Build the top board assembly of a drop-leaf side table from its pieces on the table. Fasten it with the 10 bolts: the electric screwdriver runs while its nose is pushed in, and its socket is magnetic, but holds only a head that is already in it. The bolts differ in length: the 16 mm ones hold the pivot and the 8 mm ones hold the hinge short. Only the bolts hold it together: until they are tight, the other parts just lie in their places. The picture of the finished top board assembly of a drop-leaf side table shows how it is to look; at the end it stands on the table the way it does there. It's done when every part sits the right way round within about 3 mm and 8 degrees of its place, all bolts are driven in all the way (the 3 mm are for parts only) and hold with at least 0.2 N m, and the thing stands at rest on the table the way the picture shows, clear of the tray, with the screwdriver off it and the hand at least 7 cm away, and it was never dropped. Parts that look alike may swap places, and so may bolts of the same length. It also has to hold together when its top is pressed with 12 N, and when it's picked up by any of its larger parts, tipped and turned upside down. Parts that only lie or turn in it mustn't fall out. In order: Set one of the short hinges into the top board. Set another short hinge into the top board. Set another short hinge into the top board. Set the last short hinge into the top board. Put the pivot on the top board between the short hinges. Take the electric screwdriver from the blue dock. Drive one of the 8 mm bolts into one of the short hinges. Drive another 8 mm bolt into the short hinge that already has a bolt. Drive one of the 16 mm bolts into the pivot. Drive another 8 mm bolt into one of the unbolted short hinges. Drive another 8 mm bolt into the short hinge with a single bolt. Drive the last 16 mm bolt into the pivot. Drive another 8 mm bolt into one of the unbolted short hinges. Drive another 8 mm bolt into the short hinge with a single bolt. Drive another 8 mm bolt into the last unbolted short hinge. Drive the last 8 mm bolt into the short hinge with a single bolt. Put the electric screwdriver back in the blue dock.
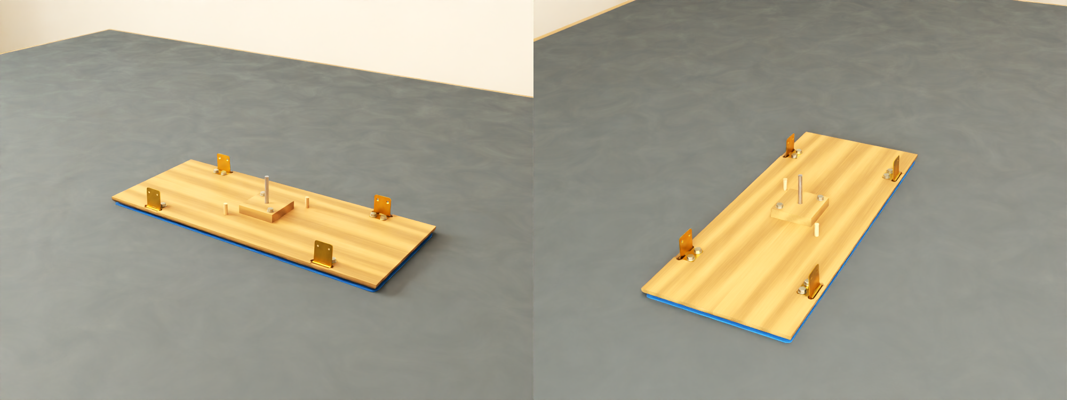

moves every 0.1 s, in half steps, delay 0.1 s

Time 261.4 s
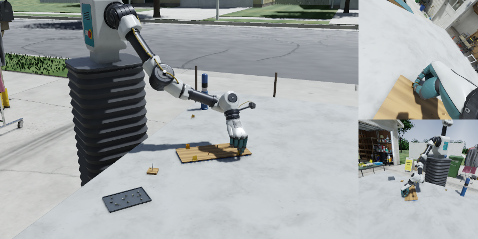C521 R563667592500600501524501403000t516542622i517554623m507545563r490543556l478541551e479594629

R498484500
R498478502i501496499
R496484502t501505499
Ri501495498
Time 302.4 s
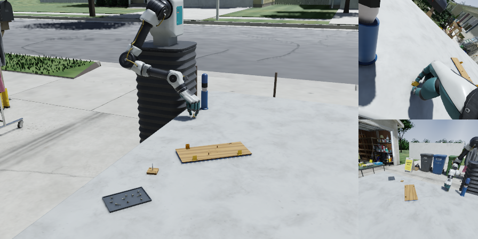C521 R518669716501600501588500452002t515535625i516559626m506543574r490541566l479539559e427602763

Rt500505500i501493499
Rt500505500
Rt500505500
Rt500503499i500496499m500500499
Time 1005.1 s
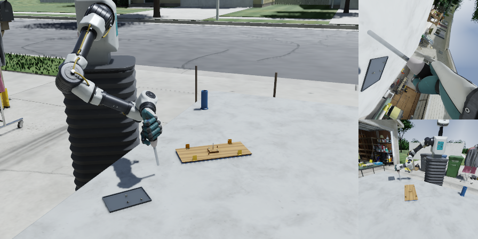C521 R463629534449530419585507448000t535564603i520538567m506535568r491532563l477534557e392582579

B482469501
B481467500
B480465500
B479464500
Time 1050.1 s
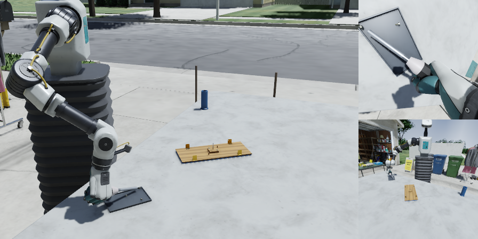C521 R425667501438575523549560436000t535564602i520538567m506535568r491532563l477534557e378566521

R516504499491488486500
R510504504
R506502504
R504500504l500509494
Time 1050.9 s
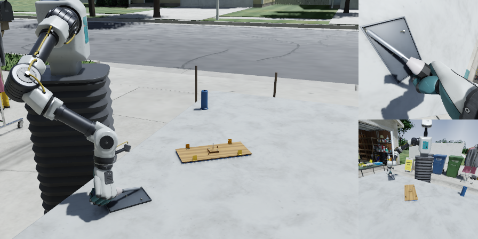C521 R427669503442579519552554434000t535564602i520538567m506535568r491532563l477534557e376569523

R485496527
R498494514498506502500m500510494l501509494
hold
hold
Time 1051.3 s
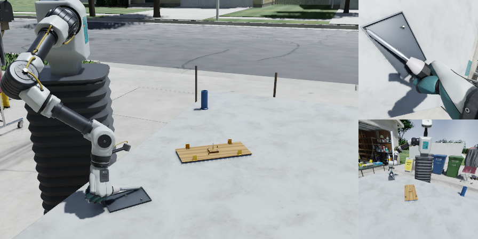C521 R425669506444579524546554430000t535564602i520538567m506535568r491532563l477534557e375567522

R502494502500498500500
R500494500
R498490498
R494488494500500500500
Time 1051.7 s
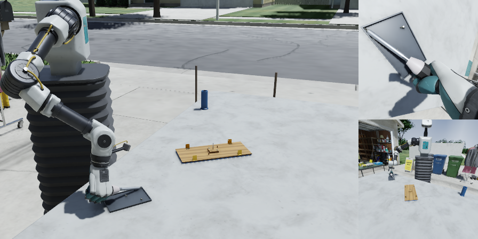C521 R425669506444579524547554430000t535564602i520538567m506535568r491532563l477534557e376566521

R492484490m499510493
R493482486r498510487
R493484486
R492488488
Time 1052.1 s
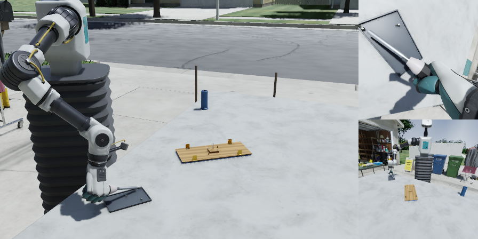C521 R423667503444579524547554430000t535564602i520538567m505535568r490532563l477534557e379557517

hold
R500492498m500510493r499510487
hold
hold
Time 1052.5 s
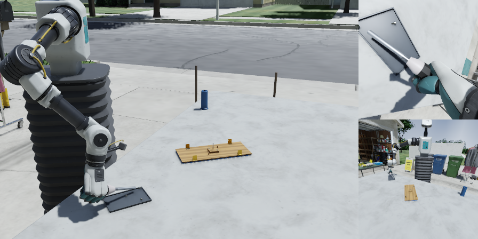C521 R422666502444579524547554430000t535564602i520538567m505535568r490532563l477534557e381554516

hold
hold
hold
Rr500510487
hold
hold
hold
Ri500508490
hold
hold
Rm500510493
hold
hold
Rr499510487
Rl501509493
hold
hold
hold
hold
Ri501508490
hold
hold
Rl501509494
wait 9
Rr498510487
hold
hold
Ri501509491
Rr499510487
hold
hold
hold
hold
hold
hold
Rr500510487
hold
R500494506506504506500m501510493
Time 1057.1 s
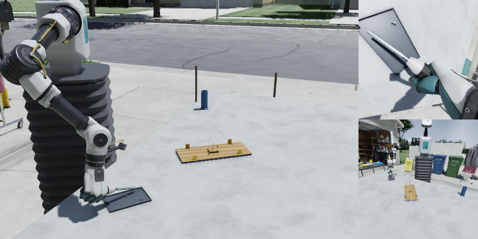C521 R422666502444579524547554430000t535564602i520538567m505535568r491532563l477534557e381554516

R500492512515510517500
R501490518523512523500
R503488520525512525500l500509495
R503488520525514525500m500510493
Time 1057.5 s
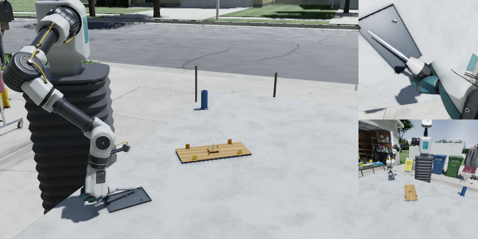C521 R422665505437568537535567435000t535564602i520538567m506535568r491532563l477534557e381566520

R503486518525514525500
R505486518525514525500i501508490m499510493r499510487
R505486516525512525500l501509494
R505492514519508519500
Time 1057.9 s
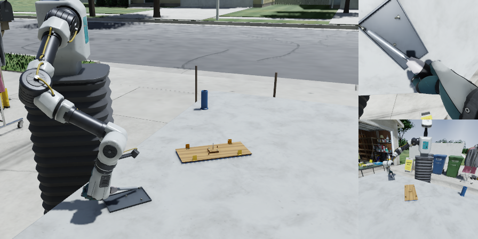C521 R422662509431547555515583446000t535564602i520538567m506535568r491532563l477534558e388580528

R506498512
R504502508
R500500504
R500500502
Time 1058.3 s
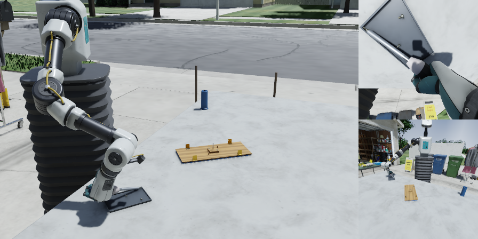C521 R424663511429539559508587452000t535564602i520538567m505535568r491532563l477534558e392584531

R502498504
R506498508
R504496508l500509493
R504496508
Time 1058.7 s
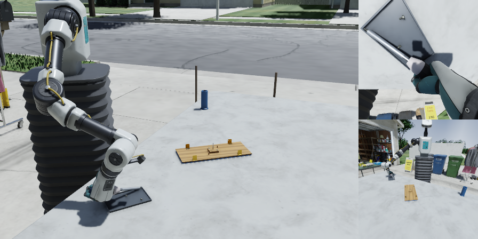C521 R424663511430539559508587452000t535564602i520538567m505535568r491532563l477534558e392584531

R504496508
Rr499510487
Rl501509493
hold
R500494504
R498492502
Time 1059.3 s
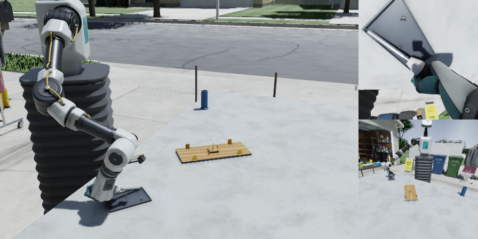C521 R424663512430540560508587452000t535564602i520538567m505535568r491532563l477534557e392584531

R496490498
R492486494i500509491
R490482490
R489484486
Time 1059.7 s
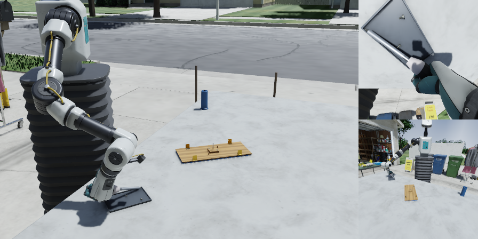C521 R423662511429539559508587452000t535564602i520538567m505535568r491532563l477534557e391582529

R489486486
R492490490
R498492496
hold
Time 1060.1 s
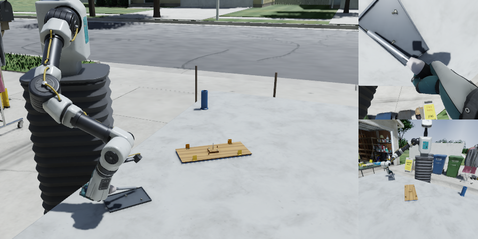C521 R421660508429539559508587452000t535564602i520538567m505535568r491532563l477534557e391580528

hold
hold
Ri501508491
hold
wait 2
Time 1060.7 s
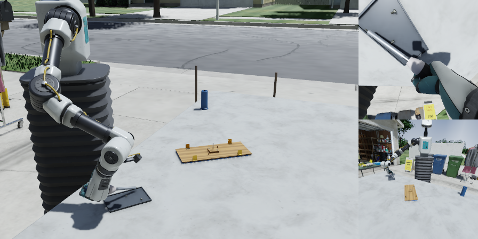C521 R421660508429539559508587452000t535564602i520538567m505535568r491532563l477534557e390580528

hold
hold
hold
Ri501508491
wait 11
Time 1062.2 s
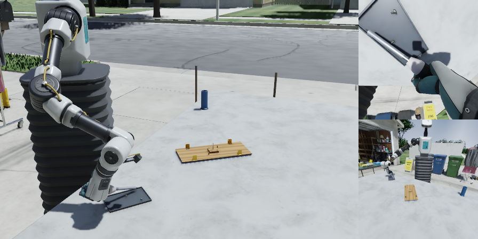C521 R421660508429539559508587452000t535564602i520538567m505535568r491532563l477534557e390580528

hold
hold
Ri502508491
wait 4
Ri500509491l501509492
hold
hold
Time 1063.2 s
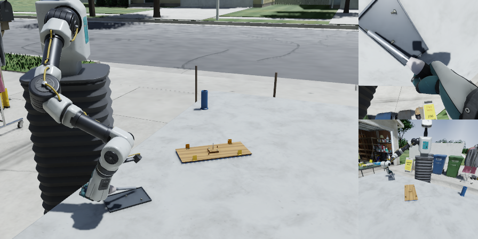C521 R421660508429539559508587452000t535564602i520538567m505535568r491532563l477534556e391580528

Rl501509493
hold
hold
hold
hold
hold
Rl501509494
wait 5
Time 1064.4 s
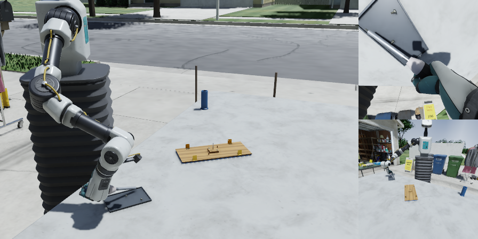C521 R421660508429539559508587452000t535564602i520538567m505535568r491532563l477534557e390580528

B502504500
Rm501510493 B508515500
B515528500
B521539500
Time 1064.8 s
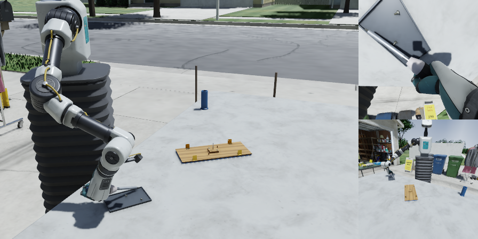C521 R423661512429539559508587452000t535564602i520538567m506535568r491532563l477534557e393580534

B526548499
B528553499
Rm499509493 B528553500
B527550500
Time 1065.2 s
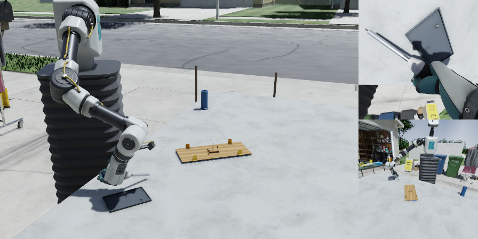C521 R433659537429539559508587451000t535564602i520538567m506535568r491532563l477534557e402580556

B524543500
B518533500
B510520500
hold
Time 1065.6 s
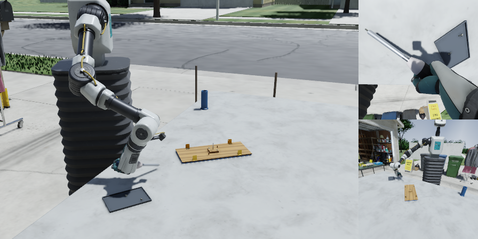C521 R440660552429539559508587451000t535564602i520538567m505535568r491532563l477534557e409581572

hold
hold
Ri501508490
hold
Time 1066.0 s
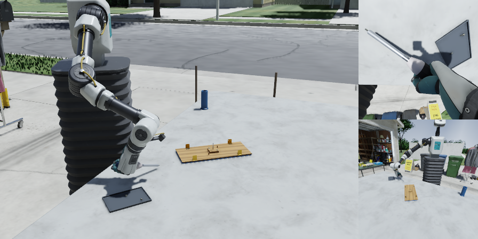C521 R439660550429539559508587452000t535564602i520538567m505535568r491532563l477534557e409580571

hold
hold
Rl501510494
Rm500510493
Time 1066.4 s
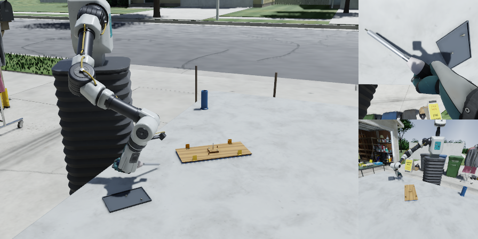C521 R439660551429539559508587452000t535564602i520538567m505535568r491532563l477534557e409580571

hold
Rl501509494
R500494504
hold
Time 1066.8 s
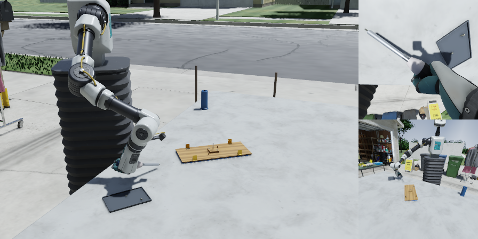C521 R439660551429539559508587452000t535564602i520538567m505535568r491532563l477534557e409580571

hold
hold
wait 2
R500486502
R500470500l500509494
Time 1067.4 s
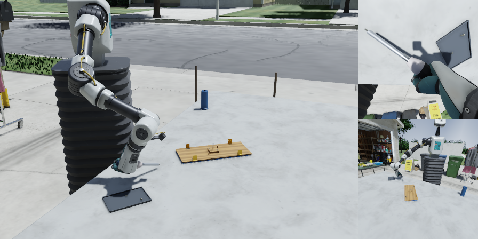C521 R439659551429539559508587452000t535564602i520538567m505535568r491532563l477534557e408579571

R510458502494496496500
R530456509488492494500i501509491
R549458518482486489500
R565460520476482487500
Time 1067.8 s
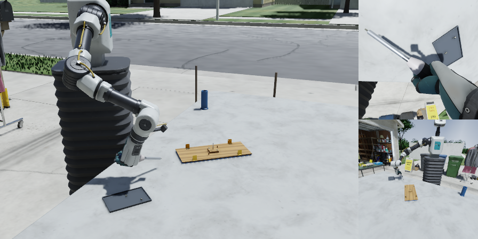C521 R444652552428546552514583446000t535564602i520538567m505535568r491532563l477534557e407571566

R573462523473480485500
R577466527473478485500
R573468527473478485500
R571468525471478485500
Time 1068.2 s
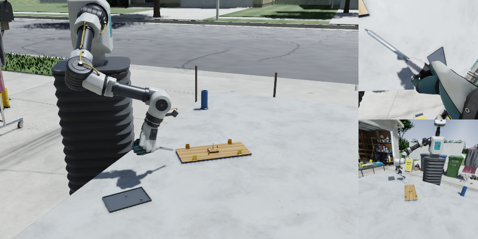C521 R460646556427561529531569434000t535564602i520538567m505535568r491532563l477534557e409576569

R569468522471478485500l501509493
R569468524473478485500
R567470524473478485500
R567470524473478485500
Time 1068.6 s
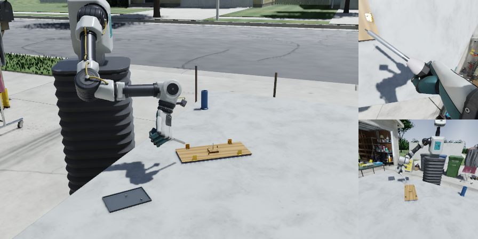C521 R475640559431572504548550428000t535564602i520538567m505535568r491532563l477534557e415591581

R565468524473480485500i500508491
R567466524473478485500
R569466524471478485500
R569468522471478485500
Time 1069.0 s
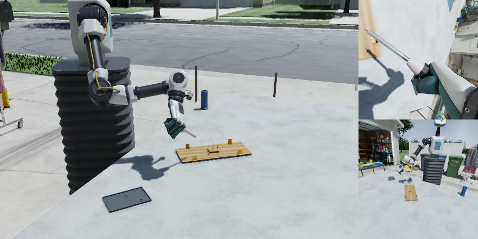C521 R489635563440578480563531429000t535564602i520538567m505535568r491532563l477534557e424602596

R571470523471478485500r499510488
R571470523470476487500
R567474522472474489500
R561484522474472493500
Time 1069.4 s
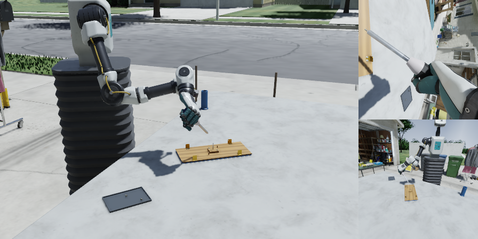C521 R505629566452575455577511437000t535564602i520538567m505535568r491532563l477534557e432607610

R559490520474472499500
R557492518476470501500i501508491
R555492518476470501500
R557492518476468501500
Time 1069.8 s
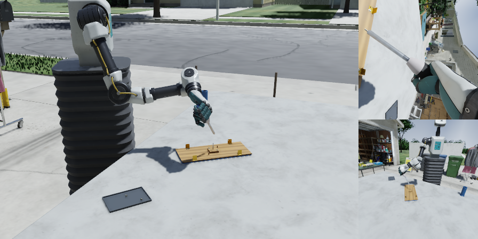C521 R518628569463565433588501453000t535564602i520538567m505535568r491532563l477534557e436608620

R557494518476468501500
R557492518478470501500
R555494520478470501500
R555492518478470501500
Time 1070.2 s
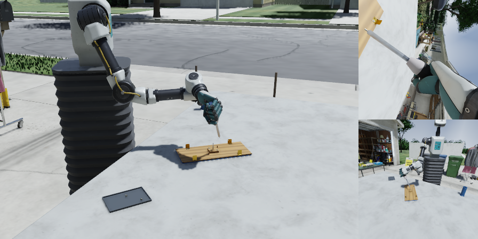C521 R531626573478551417596497473000t535564602i520538567m505535568r491532563l477534557e439608625

R557494518478470501500
R559492516476468499500
R557494516478468499500
R555492516478470501500
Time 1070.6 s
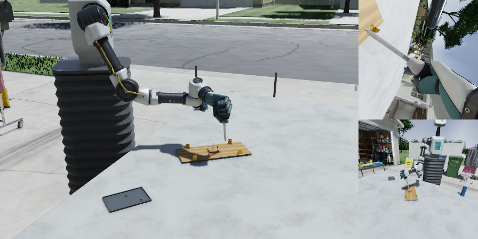C521 R544625576497535406600496495000t535564602i520538567m505535568r491532563l477534557e443607627

R555490516478470501500
R556490514478470501500
R556490514478470501500
R556492514478470501500
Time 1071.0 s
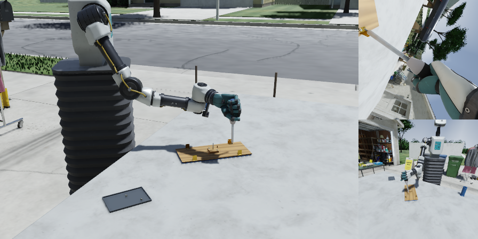C521 R557624579517518403599499517000t535564602i520538567m505535568r491532563l477534557e447604626

R552498512480472501500
R540512507484476501500
R526522503490484502500
R510526498498492502500
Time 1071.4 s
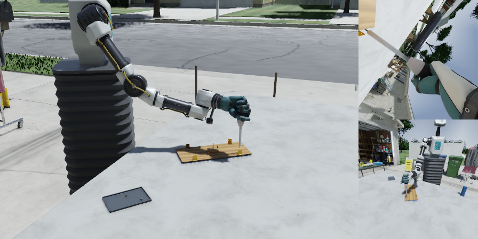C521 R567626581532506405595504532000t535564602i520538567m505535568r491532563l477534557e452600623

R500518498i501508491
R496506500
hold
Rl500508493
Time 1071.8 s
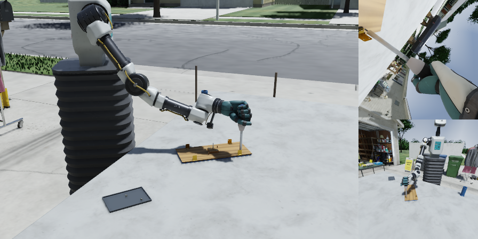C521 R568629581533506406594504534000t535564602i520538567m505535568r491532563l477534557e453600622

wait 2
R498494500502500500500
hold
Rl501509493
hold
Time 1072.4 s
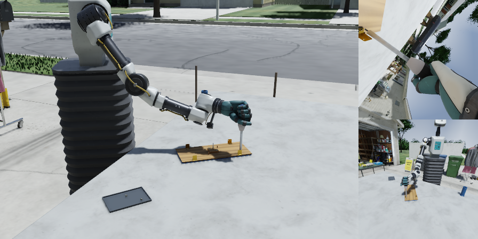C521 R568629581533507406594504534000t535564602i520538567m505535568r491532563l477534557e453600622

Ri501509491
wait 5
R498496500
R498498496502500502500l501509494
R498500492
